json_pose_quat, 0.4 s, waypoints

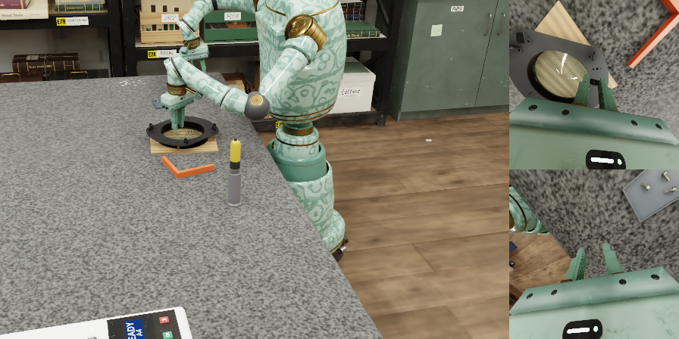R 356 -245 108, -21 8 -98, 93 -31 -22, 32. L 522 222 103, 0 -5 -100, 82 57 -2, 17. Base. Camera 816 2150 975, -25 -84 -47, -96 27 4
{"right": {"position": [0.356, -0.245, 0.108], "rotation": [0.093, -0.806, -0.582, 0.062], "gripper": 0.032}, "left": {"position": [0.522, 0.222, 0.103], "rotation": [0.012, 0.465, 0.885, -0.019], "gripper": 0.017}, "base": [0.000, 0.000, 0.000]}

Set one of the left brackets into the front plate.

{"right": {"position": [0.327, -0.287, 0.087], "rotation": [0.010, -0.904, -0.384, 0.185]}, "left": {"position": [0.526, 0.236, 0.074], "rotation": [0.009, 0.463, 0.886, -0.002], "gripper": 0.000}}
